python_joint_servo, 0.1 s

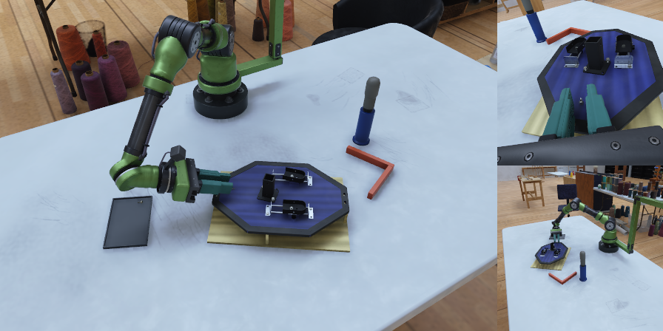R joints 40 58 -14 82 17 126 -15, 390 -182 75, 28 90 -34, 96 -29 0, 20. Camera 1015 -469 768, -64 36 -68, 49 87 -1
arm.servo_j([0.692, 1.010, -0.246, 1.424, 0.297, 2.199, -0.255])
arm.gripper.move(0.020)

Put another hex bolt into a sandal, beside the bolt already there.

arm.servo_j([0.819, 1.137, -0.087, 1.339, 0.200, 2.372, -0.345])
